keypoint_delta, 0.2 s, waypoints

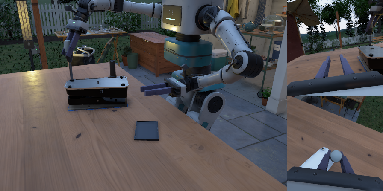R -378 262 1175, -38 86 -34, -68 0 74, 37. L 7 380 968, -93 0 -36, -36 0 93, 40. Base. Camera 1282, 0 38 92, 100 0 0

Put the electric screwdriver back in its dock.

R500500500475500527525500473 L500500500 B500500500
